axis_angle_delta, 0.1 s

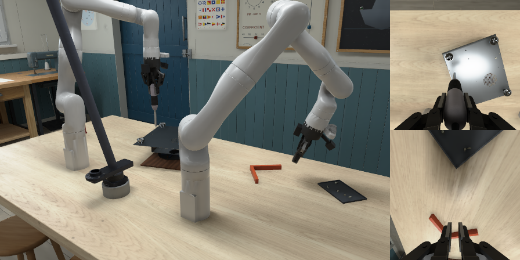R 462 -511 108, 1 38 -92, -97 -22 -11, 12. L 382 152 313, 0 0 -100, 0 -100 0, 31. Camera -679 -907 599, 75 58 -31, 61 -79 -2

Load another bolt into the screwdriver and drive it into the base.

right position: 0.3 -3.7 -0.8; rotation: -0.39 0.31 -0.87 15.6; gripper: 1.1
left position: 0.0 0.0 0.1; gripper: 2.1
